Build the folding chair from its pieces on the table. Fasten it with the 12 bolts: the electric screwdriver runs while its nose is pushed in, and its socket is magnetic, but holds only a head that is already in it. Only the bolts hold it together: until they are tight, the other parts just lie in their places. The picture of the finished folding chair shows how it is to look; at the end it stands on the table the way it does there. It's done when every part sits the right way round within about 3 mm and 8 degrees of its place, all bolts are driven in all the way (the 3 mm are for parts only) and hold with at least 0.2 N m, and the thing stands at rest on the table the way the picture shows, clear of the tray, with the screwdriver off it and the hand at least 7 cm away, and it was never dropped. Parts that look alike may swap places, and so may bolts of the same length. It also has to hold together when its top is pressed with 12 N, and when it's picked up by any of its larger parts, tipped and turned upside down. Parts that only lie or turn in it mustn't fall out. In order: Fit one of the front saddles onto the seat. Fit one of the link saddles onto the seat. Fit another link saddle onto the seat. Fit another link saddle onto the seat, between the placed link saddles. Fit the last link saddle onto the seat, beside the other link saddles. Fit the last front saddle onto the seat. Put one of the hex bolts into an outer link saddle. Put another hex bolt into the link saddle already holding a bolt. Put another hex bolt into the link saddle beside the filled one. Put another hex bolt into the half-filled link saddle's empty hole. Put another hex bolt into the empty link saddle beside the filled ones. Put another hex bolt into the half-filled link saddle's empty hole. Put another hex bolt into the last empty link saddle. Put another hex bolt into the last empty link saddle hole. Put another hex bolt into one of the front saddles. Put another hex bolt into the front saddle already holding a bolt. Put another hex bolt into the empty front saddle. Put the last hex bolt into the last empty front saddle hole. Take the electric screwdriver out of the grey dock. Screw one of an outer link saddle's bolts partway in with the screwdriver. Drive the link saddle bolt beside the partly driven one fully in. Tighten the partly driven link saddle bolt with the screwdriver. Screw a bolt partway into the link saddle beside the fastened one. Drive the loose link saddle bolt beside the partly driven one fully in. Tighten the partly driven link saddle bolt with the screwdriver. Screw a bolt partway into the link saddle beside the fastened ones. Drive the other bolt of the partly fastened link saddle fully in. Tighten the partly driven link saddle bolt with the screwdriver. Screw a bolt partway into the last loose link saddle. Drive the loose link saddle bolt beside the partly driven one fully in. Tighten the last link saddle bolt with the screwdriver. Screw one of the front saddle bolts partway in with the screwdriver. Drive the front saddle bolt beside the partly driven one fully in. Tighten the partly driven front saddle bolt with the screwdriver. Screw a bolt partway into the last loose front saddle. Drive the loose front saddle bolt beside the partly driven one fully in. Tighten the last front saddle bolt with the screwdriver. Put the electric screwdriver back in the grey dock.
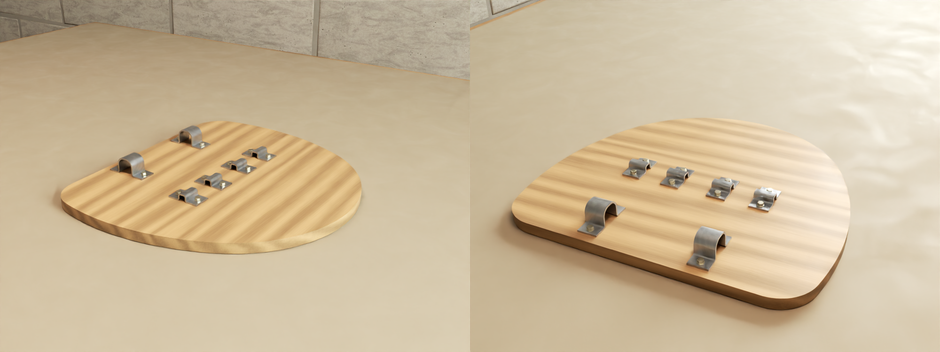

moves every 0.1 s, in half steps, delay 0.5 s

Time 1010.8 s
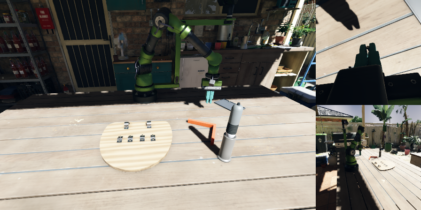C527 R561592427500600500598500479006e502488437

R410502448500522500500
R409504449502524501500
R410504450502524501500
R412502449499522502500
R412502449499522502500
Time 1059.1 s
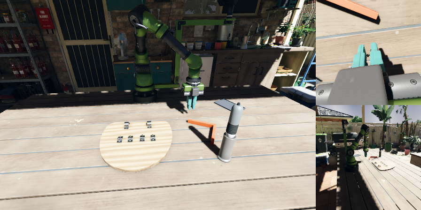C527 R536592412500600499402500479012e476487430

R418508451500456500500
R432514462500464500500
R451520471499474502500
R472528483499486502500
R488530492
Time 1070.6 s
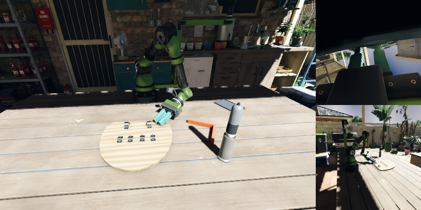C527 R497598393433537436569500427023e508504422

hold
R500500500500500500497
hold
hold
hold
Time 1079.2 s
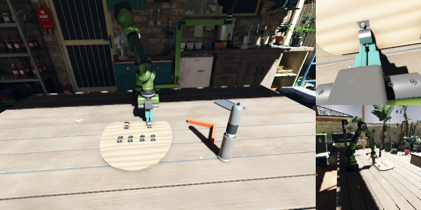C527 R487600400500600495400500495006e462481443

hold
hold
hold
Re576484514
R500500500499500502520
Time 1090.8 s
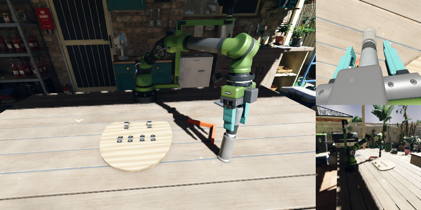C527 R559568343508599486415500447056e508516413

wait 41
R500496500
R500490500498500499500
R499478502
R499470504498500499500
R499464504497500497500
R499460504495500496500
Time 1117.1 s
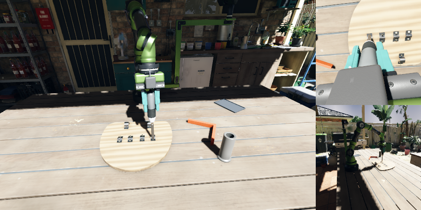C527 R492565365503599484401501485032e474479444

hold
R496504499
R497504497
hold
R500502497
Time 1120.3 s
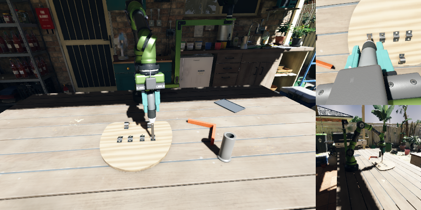C527 R492565365503599484401500485032e474479444

R499502502
R499500502
R498500499
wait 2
R501502498
R502500501
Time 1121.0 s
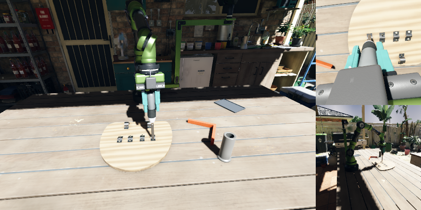C527 R492565365503599484401501485032e474479444

R503500503
R502502504
R499502504
R497502503
R496502502
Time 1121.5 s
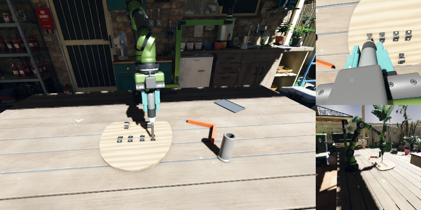C527 R492565365503599484401500485032e474479444

R496502499
R497502497
R498502496
hold
R500502500
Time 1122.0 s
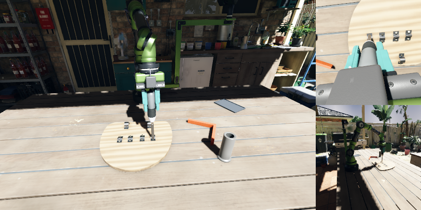C527 R492565365503598483401500485032e474479445

hold
hold
hold
hold
hold
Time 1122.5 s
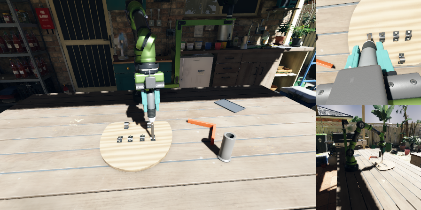C527 R492565365503599484401501485032e474479444

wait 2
R500504500
R502508501
R502510501
R500510500
hold
R500508500
hold
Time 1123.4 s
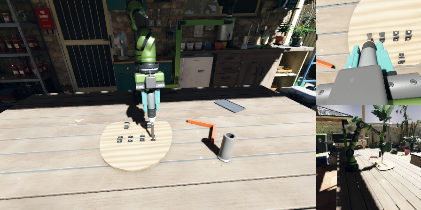C527 R492565365503599484401500485032e474479444

hold
hold
hold
hold
hold
R500506500
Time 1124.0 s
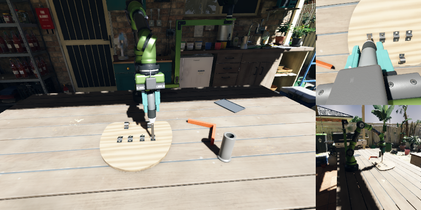C527 R492566365503599484401500485032e474479444

R500502500
R500500500
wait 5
R500506500
hold
R500508500
R500510500
R500510500
hold
hold
hold
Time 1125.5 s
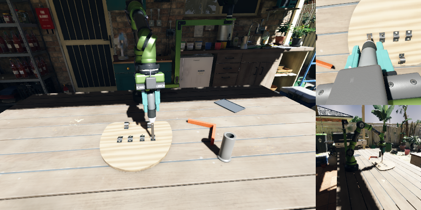C527 R492565365503599484401500485032e474479444

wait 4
R500504500
R500502500
R500502500
hold
hold
R500504500
hold
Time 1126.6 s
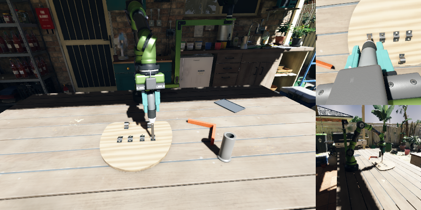C527 R492565365503599484401500485032e474479444

hold
R500502500
R500500500
R498500499
R500502497
hold
R503502500
hold
R503502503
R500502503
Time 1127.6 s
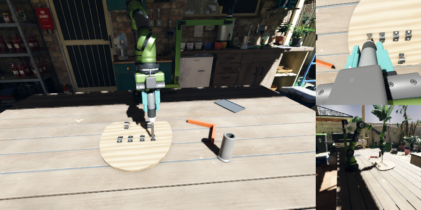C527 R492565365503599484401501485032e474479444

R499502504
R496502505
R496502502
R496504499
R495504496
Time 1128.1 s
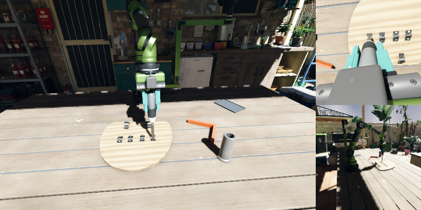C527 R492565365502599483401500485032e474479445

hold
R500502497
hold
R500502500
hold
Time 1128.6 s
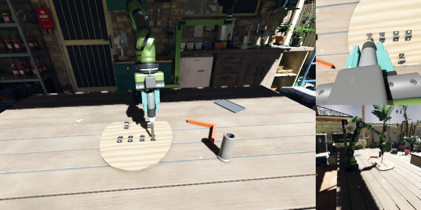C527 R492565365504599483401501485032e474479445

hold
hold
hold
hold
R499504502
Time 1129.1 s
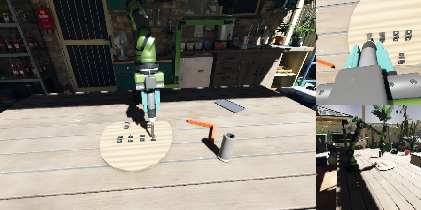C527 R492565365503599484401501485032e474479444

R500506500
R500508500
R500510500
R500512500
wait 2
R500508500
hold
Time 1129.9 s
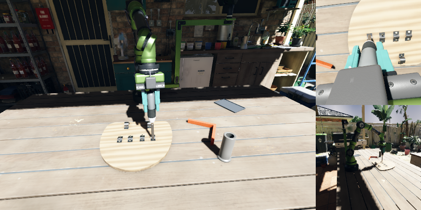C527 R492565365503599484401501485032e474479444

hold
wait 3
R500504500
R500502500
R500502500
hold
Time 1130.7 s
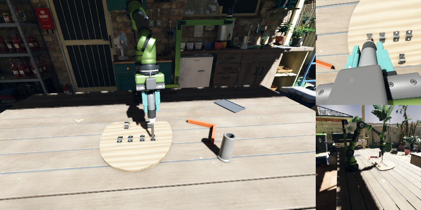C527 R492566365503599484401500485032e474479444

hold
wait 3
R500506500
R500508500
R499510502
R499510502
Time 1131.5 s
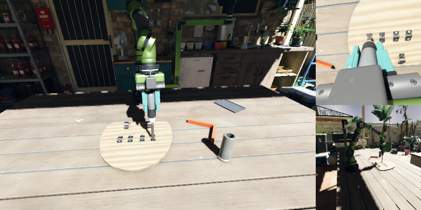C527 R492565365503599484401500485032e474479444

hold
R500508500
hold
hold
hold
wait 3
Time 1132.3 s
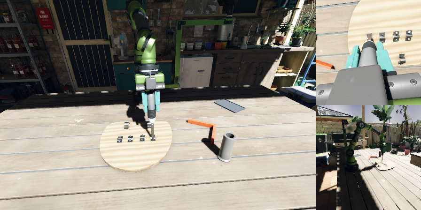C527 R492566365503599483401500485032e474479444

R500504500
R500500500
hold
hold
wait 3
R500504500
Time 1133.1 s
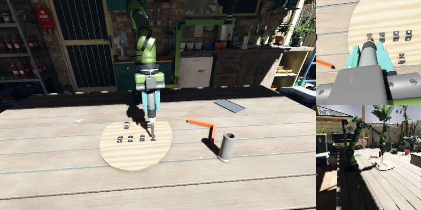C527 R492565365503599484401500485032e474479444

R500500500
hold
R500500497
hold
R503502497
R503502500
R503502503
R500502506
R499502504
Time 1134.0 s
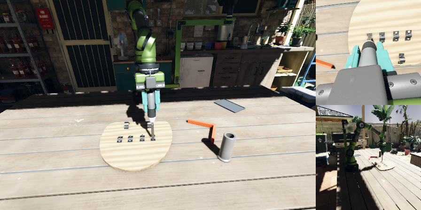C527 R492565365503599484401500485032e474479444

R497502503
R496502502
R494502500
R494502498
R495502496
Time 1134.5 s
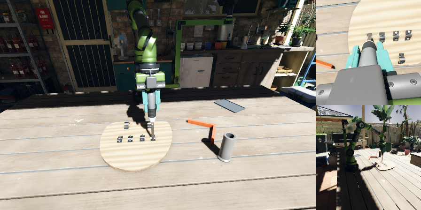C527 R492565365503598483401500485032e474479445

R498502496
R500502497
R501502498
R500502500
hold
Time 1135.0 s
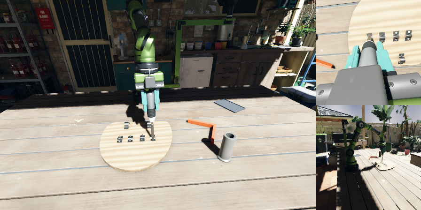C527 R492565365504599484401501485032e474479445

R500502500
hold
hold
hold
hold
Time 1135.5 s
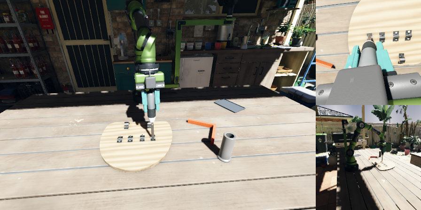C527 R492565365503599484401501485032e474479444

R500506500
R499510502
R499510502
R500510500
hold
R500508500
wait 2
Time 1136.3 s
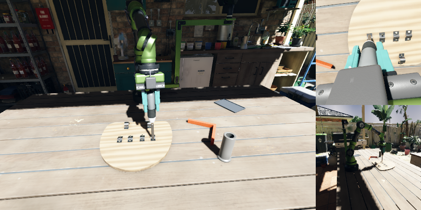C527 R492565365503599484401501485032e474479444

hold
hold
hold
hold
R500502500
R500500500
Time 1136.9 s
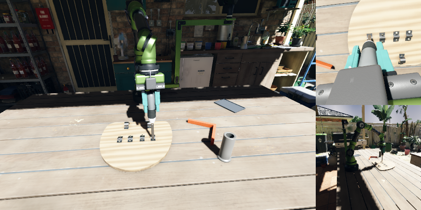C527 R492566365503599484401500485032e474479444

hold
hold
hold
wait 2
R500502500
hold
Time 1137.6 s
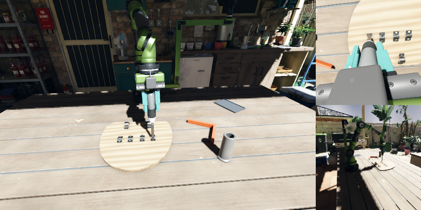C527 R492565365503599484401500485032e474479444

R500500500
R500502497
hold
R503502497
R506502500
R505502504
R500502506
R498502506
R496502505
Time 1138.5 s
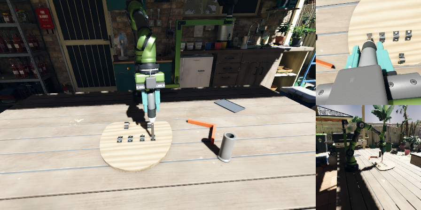C527 R492565365503599484401500485032e474479444

R496502502
R494504500
R494504498
R495504496
R498502496
